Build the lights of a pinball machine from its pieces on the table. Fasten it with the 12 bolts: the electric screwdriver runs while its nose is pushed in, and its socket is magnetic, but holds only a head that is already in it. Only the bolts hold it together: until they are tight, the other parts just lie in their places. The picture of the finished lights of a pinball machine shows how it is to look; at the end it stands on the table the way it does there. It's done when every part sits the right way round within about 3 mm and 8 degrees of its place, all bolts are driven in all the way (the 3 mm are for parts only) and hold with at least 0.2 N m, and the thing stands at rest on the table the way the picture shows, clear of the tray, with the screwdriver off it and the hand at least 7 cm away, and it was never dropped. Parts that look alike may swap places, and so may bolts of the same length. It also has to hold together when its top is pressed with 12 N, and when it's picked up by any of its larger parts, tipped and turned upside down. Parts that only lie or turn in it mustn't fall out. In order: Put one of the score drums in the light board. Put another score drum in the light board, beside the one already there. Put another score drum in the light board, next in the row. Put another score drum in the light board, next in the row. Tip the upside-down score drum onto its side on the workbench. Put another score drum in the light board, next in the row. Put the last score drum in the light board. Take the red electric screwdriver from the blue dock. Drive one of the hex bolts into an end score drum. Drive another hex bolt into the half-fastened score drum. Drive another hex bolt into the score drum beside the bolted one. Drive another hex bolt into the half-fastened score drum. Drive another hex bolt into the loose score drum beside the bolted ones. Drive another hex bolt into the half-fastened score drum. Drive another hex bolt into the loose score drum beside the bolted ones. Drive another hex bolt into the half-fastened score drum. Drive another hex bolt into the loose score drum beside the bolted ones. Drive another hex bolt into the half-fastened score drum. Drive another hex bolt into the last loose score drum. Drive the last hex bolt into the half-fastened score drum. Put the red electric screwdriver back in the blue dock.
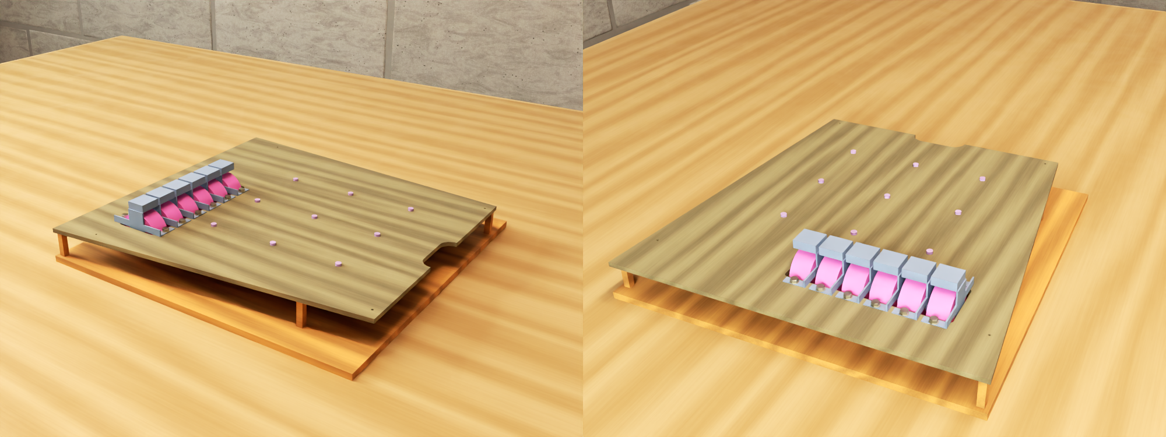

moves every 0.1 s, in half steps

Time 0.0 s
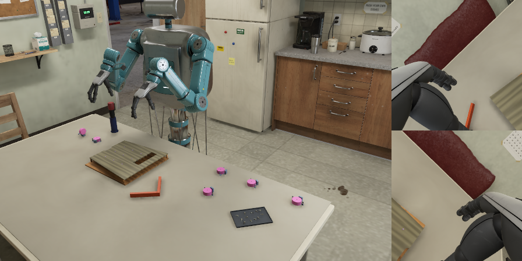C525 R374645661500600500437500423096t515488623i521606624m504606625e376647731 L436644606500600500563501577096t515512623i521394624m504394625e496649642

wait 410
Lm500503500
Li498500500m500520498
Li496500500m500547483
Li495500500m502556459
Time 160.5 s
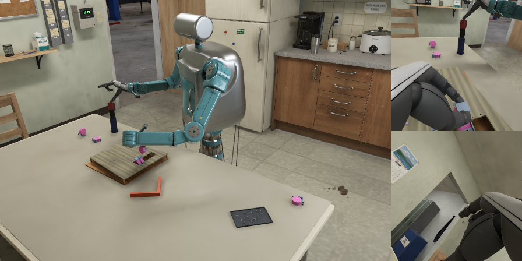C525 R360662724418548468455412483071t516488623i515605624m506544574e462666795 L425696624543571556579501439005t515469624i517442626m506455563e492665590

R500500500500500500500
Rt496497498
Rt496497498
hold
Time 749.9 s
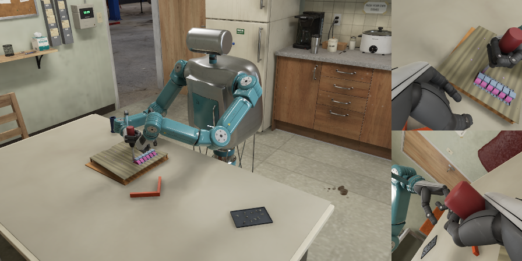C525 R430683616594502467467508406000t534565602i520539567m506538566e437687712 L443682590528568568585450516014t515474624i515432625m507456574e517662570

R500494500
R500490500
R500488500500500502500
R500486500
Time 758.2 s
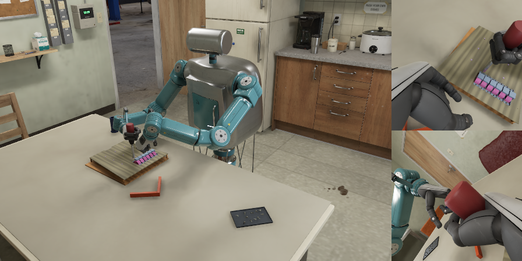C525 R430679616594502467467508406000t534565602i520539567m506538566e436686712 L443682590528568568585450516014t515474624i515432625m507456574e517662570

Rm500508492
hold
hold
hold
Ri502509491
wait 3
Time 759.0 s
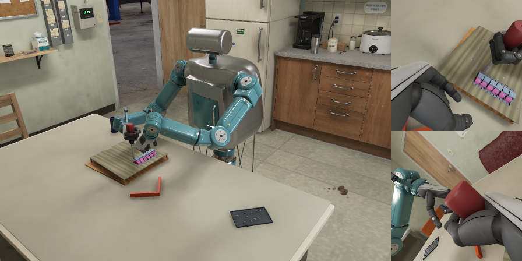C525 R430679616594502467467508406000t535565602i520539567m506538566e436686712 L443682590528568568585450516014t515474624i515432625m507456574e517662570

hold
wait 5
R502498500i501508490
R504498497 B500499500
R507498495 B501496500
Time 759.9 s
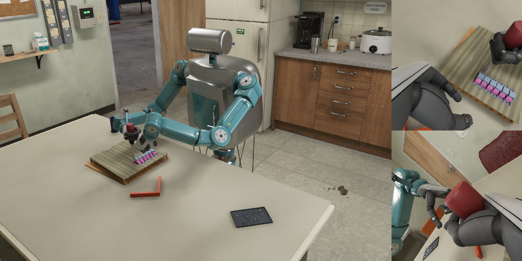C525 R430679616594502467467508406000t535565602i520538567m506538566e436686712 L443682590528568568585450516014t515474624i515432625m507456574e517662571

R512500490 B501492500
R516500487m499508493 B502489500
R520498484 B502488500
R519498483 B502487500
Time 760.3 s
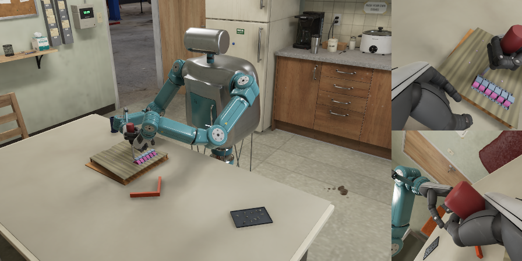C525 R430679616594502467467508406000t535565602i520538567m505538566e433687714 L439682593528568568585450516014t515474624i515432625m507456574e514662573

R519500483 B502487500
R518500487t499502499 B502489500
R514498489m501508492 B501491500
R510498490 B501494500
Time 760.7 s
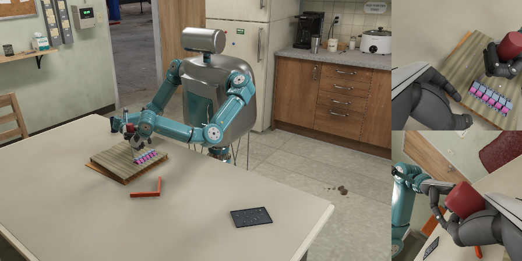C525 R430679616594502467467508406000t534565602i520538567m505538566e431688715 L435682596528568568585450516014t515474624i515432625m507456574e510662577

R505498495
R502500498
hold
hold
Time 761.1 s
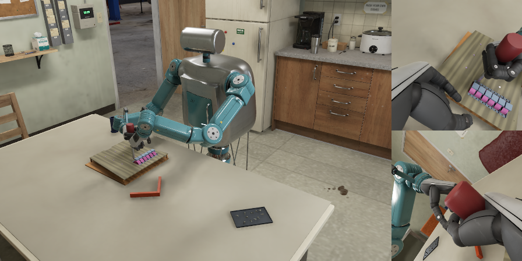C525 R430679616594502467467508406000t534565602i520538567m505538566e431688715 L435682597528568568585450516014t515474624i515432625m507456574e510662577

hold
hold
hold
hold
hold
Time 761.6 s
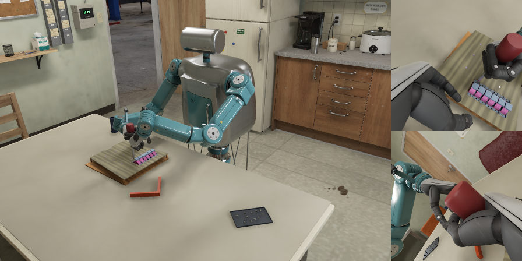C525 R430679616594502467467508406000t534565602i520538567m505538566e431688715 L435682597528568568585450516014t515474624i515432625m507456574e510662577

hold
hold
hold
hold
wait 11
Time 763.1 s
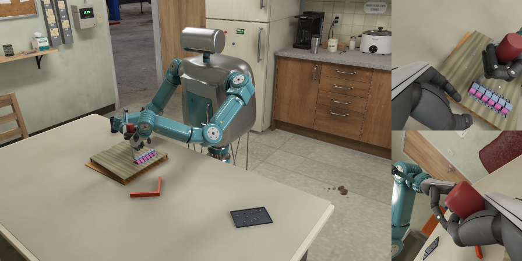C525 R430679616594502467467508406000t534565602i520538567m505538566e431688715 L435682597528568568585450516014t515474624i515432625m507456574e510662577

hold
hold
hold
Rt500503498
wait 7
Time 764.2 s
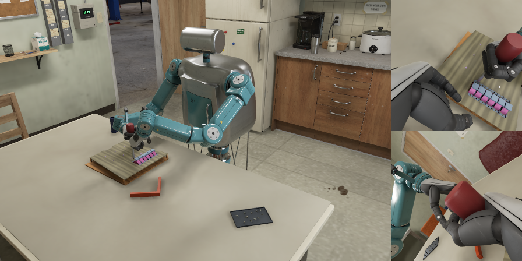C525 R430679616594502467467508406000t535565602i520538567m505538566e431688715 L435682597528568568585450516014t515474624i515432625m507456574e510662577

hold
hold
hold
hold
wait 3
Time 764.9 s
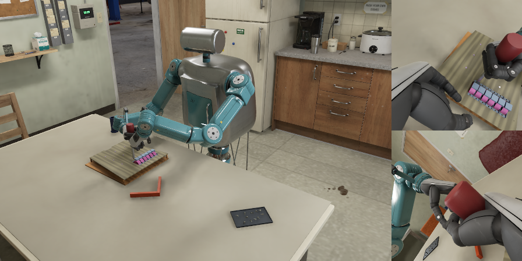C525 R430679616594502467467508406000t535565602i520538567m505538566e431688715 L435682597528568568585450516014t515474624i515432625m507456574e510662577

hold
Rt499502498
Ri501509490
hold
hold
hold
Rt499502499
hold
hold
Rt499502500
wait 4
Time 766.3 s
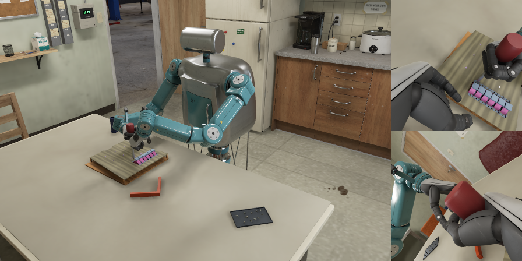C525 R430679616594502467467508406000t534565603i520539567m505538566e431688715 L435682597528568568585450516014t515474624i515432625m507456574e510662577

Rt499503498
hold
Rm500508493
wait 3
Rt499503497
